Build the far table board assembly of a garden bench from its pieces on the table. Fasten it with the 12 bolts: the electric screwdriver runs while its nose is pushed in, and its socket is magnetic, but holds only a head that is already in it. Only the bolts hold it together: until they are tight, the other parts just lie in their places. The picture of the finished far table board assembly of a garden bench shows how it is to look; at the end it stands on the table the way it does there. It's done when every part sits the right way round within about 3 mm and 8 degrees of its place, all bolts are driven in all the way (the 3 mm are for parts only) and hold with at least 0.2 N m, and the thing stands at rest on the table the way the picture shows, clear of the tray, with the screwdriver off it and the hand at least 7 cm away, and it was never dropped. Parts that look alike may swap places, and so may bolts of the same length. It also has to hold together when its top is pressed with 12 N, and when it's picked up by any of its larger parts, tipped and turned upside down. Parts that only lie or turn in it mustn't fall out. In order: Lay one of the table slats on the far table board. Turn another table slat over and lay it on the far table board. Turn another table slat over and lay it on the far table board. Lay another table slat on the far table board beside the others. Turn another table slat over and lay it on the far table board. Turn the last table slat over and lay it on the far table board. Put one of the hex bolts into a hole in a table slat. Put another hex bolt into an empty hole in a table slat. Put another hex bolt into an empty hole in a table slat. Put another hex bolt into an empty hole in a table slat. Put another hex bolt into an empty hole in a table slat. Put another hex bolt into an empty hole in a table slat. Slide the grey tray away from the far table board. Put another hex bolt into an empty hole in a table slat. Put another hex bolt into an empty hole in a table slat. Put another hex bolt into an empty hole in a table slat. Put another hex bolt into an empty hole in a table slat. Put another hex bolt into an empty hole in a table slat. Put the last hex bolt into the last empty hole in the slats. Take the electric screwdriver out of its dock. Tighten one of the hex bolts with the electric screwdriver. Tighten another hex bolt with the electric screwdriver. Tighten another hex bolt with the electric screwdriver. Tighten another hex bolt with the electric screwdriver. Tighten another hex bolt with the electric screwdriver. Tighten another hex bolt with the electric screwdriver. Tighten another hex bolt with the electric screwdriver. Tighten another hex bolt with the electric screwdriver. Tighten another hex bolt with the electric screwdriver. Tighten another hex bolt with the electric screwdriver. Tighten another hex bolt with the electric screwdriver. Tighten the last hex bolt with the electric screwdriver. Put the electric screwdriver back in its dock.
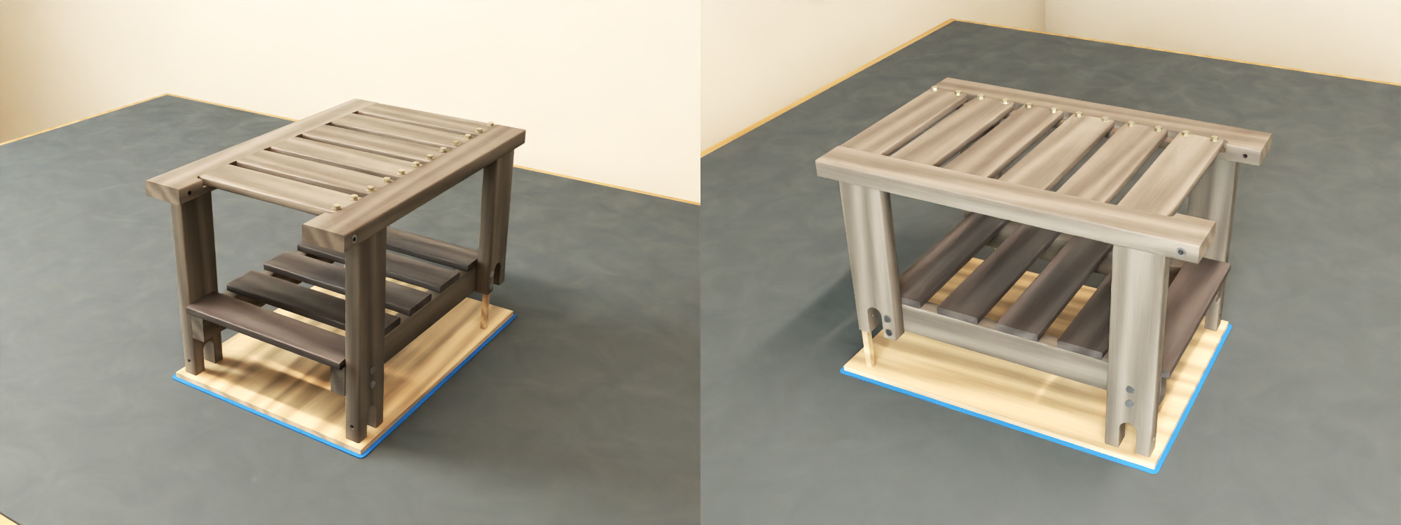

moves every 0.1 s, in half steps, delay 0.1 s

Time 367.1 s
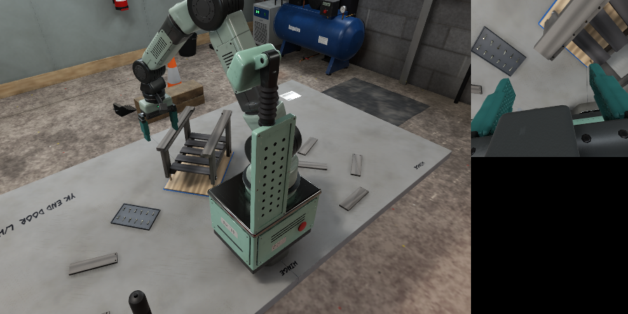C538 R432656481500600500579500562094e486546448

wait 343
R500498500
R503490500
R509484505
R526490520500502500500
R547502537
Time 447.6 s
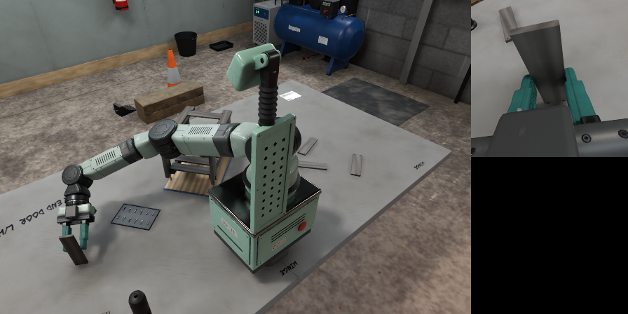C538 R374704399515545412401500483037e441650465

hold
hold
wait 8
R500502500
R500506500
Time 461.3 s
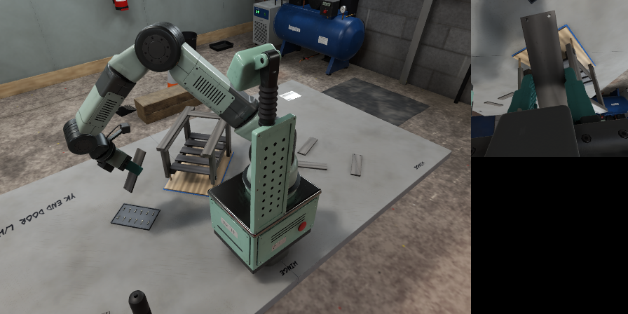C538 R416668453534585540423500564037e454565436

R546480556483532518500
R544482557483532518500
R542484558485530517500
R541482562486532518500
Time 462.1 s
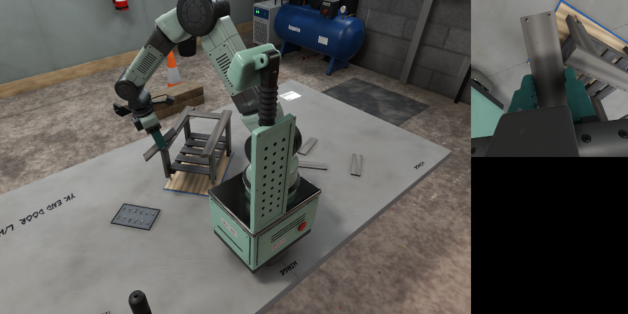C538 R433661477519598509459500591037e479551452

R539488563492532522500
R535486564494530522500
R535488564496530524500
R535490564496532524500
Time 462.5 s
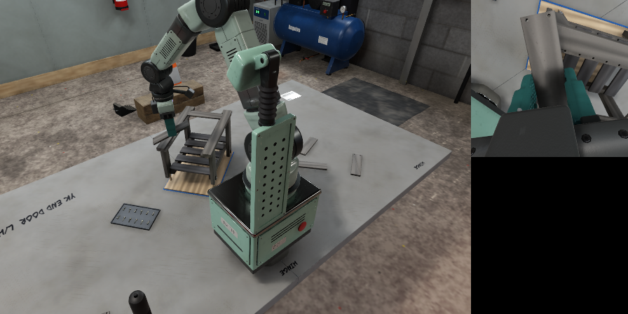C538 R441658490504600501480500598037e490547456

R536494563498532524500
R539496566500532523500
R542498571500530523500
R548502579501530524500
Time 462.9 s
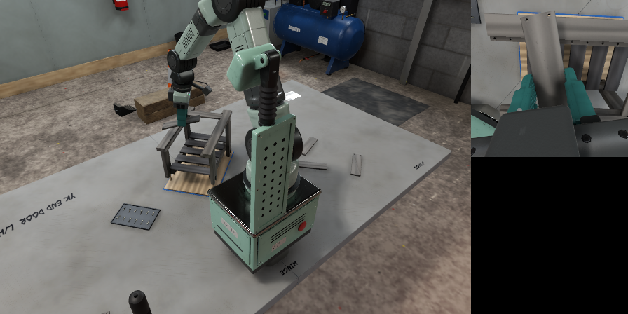C538 R448657504487599500503500600037e499545459

R551514579503526520500
R549528576504520515500
R540538565503514510500
R528542546502508506500
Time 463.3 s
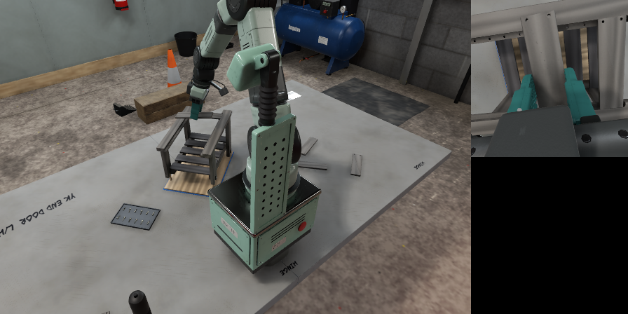C538 R458661520474596505520500598037e507547467

R518538529
R509532515501502502500
R503518508
R501508502
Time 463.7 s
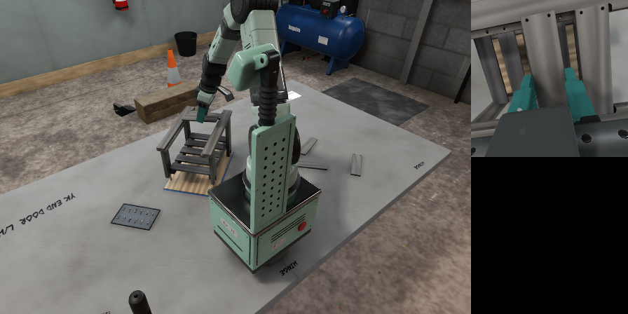C538 R462668525472596507523500597037e509552475

hold
hold
hold
R500500500
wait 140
R503504500497500500500
R504508502
R505510504
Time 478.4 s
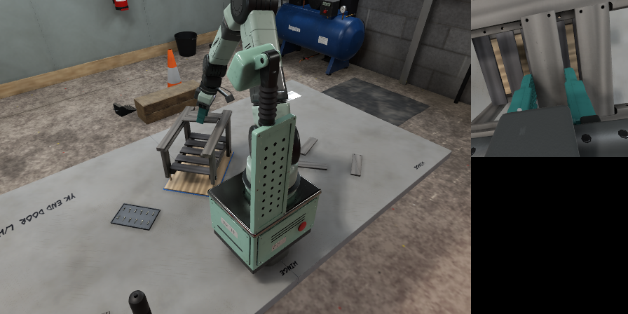C538 R462669525472596506522500597037e509552476

R501510502
R498508501
R494506499
R496504501
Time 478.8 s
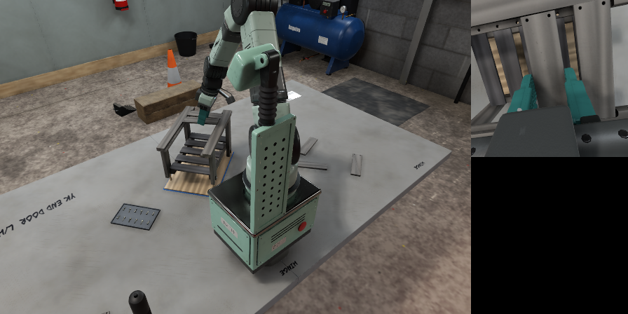C538 R462671526472596506522501597037e509554478

R497506500501500504500
R497506500502500509500
R497508500502500509500
R498506501502500506500
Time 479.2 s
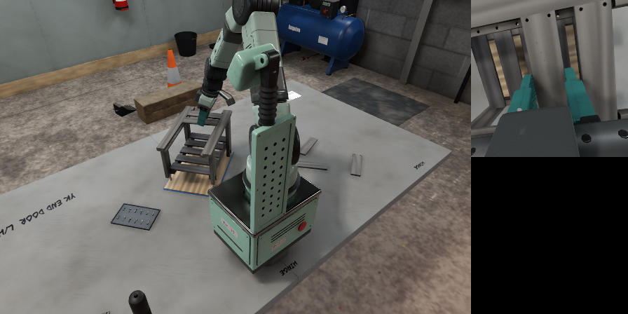C538 R462672526469595506523501597037e511554479

hold
R500502500
hold
R500502500500500500517
hold
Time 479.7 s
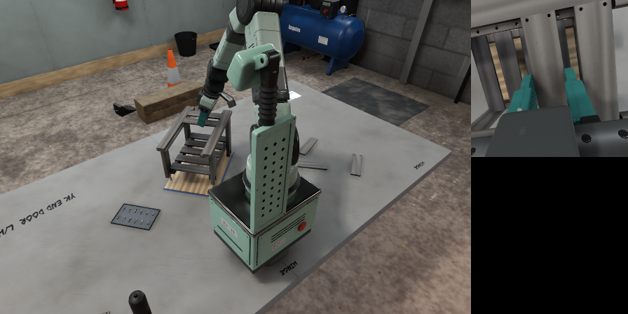C538 R462673526467594507523501597037e513555480

hold
hold
R500500500
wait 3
R500500500500500497500
R500498500502500483500
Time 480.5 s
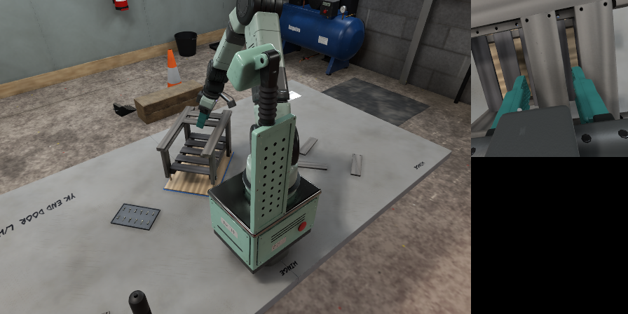C538 R462673526467594507523501597054e513555480

R499496498505500471500
R497494500506500465500
R501496502506502465500
R501496502506504465500
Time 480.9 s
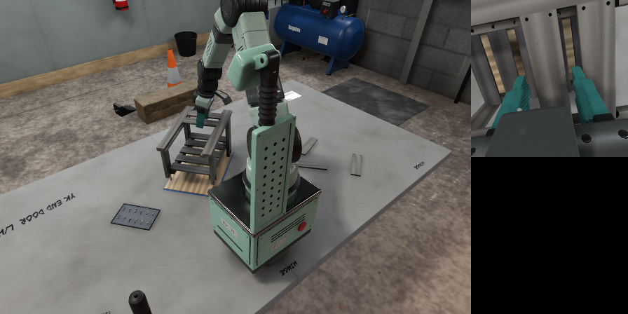C538 R462672526483598509522495597054e500553475

R500496503507504469500
R501496507505502481500
R503498510504500492500
R504500512
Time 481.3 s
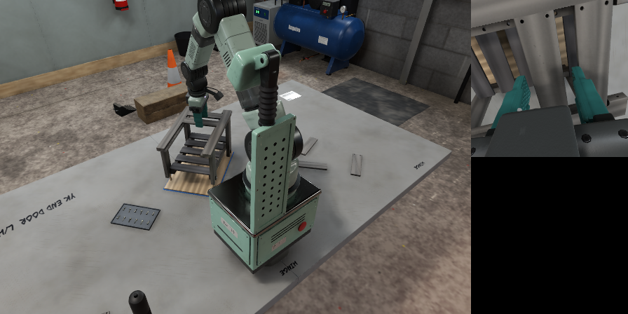C538 R462671526503599514522486596054e488554469

R503502513
R503500510
R502500509
R501500507
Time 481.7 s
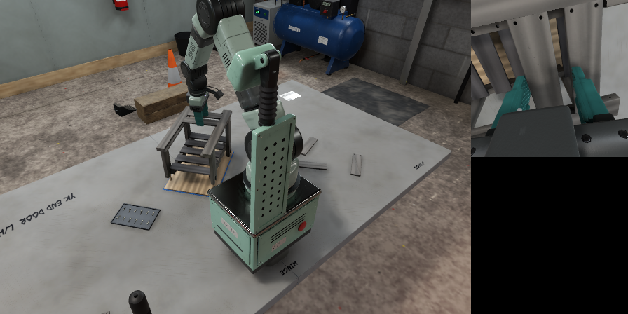C538 R463671529504599514522485596054e488555470

R502500506
hold
hold
R497496500
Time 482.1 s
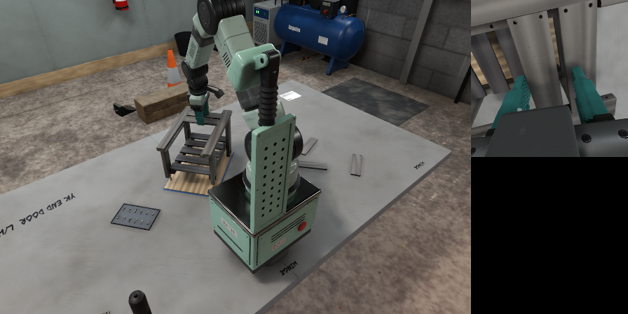C538 R463671530504599514522485596054e488555471

R499492498
R499490498
R500488497
hold
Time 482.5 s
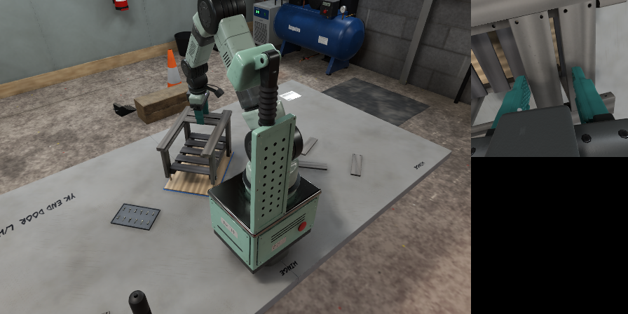C538 R463670530504599514522485596054e488555470

R500496500
R500500500
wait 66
R502496499
R507484499
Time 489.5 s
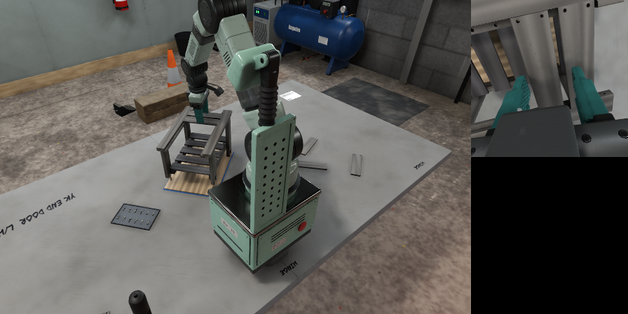C538 R463669530504599514522485596054e489554470

R520476497500504500500
R547472492499510498500
R570476489498518494500
R578482490497528492500
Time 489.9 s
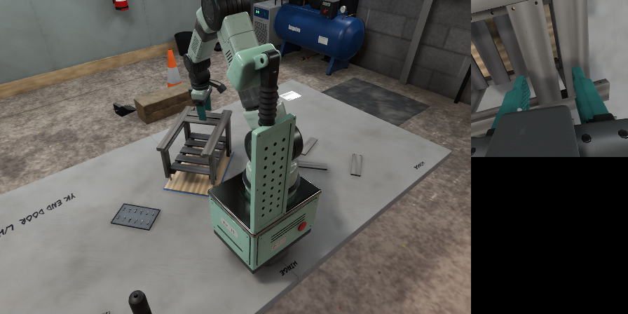C538 R467665529504599514525485596054e492551467

R575490490495534491500
R564496494493536491500
R555500493493538491500
R549500495493538491500
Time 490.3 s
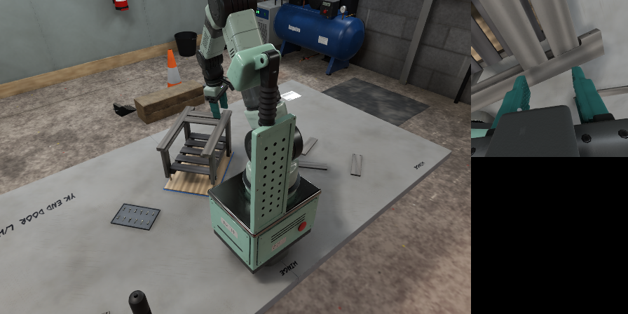C538 R482662527513599509545486588054e495549465

R545502493491538492500
R545502490491538492500
R547504489491538492500
R544506491491536495500
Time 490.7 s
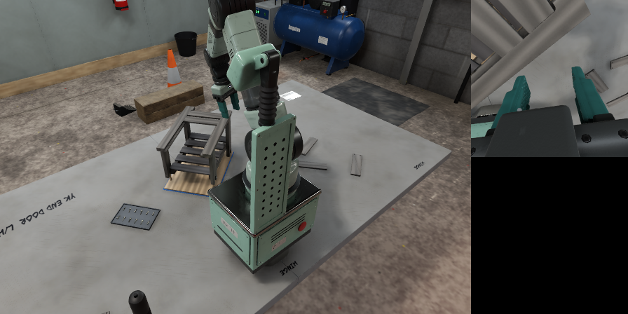C538 R492662525520598499567488573054e495550467

R544508491491536495500
R544508491491536495500
R543508490489538496506
R543508490489538496500
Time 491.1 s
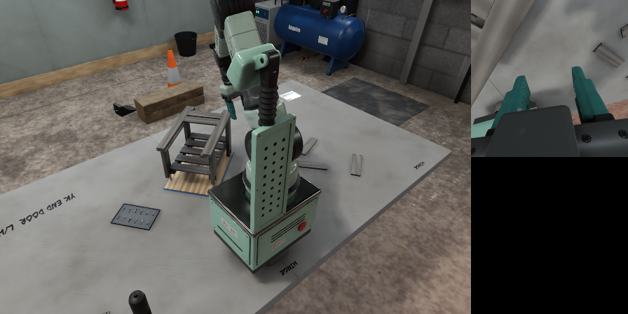C538 R502664523522597487583489554054e495553471

R544508489489538496500
R544510491488536497500
R542512493489536499500
R541512491489538499500
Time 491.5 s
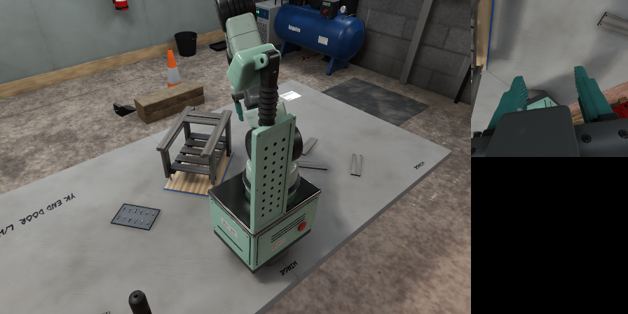C538 R510665521519595473595490531060e497556476

R540512489489536499500
R539510492488536501500
R538510493488538501500
R538512493488538501500
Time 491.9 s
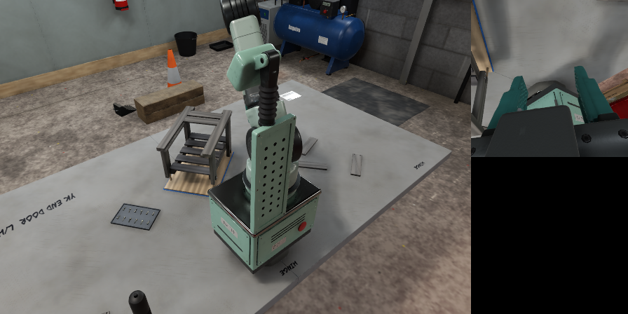C538 R519668519510592462599491506060e501559483

R537512492490536503500
R537512492491536505500
R538512493491538505500
R538514491489538506500
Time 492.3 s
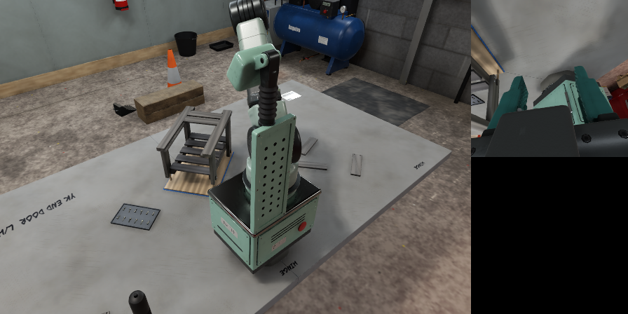C538 R526670518497589454598493479060e507563489

R537514492489536506500
R534516494489536506500
R533516497491538507500
R532516498492536506500
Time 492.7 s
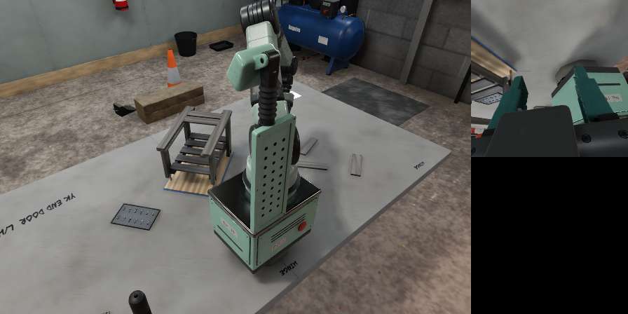C538 R534673516480584450589494454060e516568494

R534516499493538508500
R533518497492538509500
R535520496493536511500
R533522497495536509500
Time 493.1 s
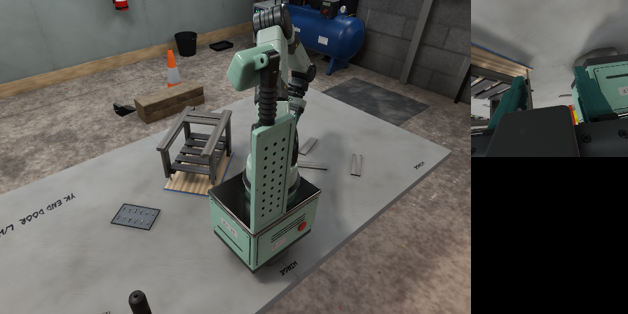C538 R541677516462580453574495432060e526573498

R534524499495538509500
R533524500495538509500
R534522501496536511500
R534522501496538511500e551532506
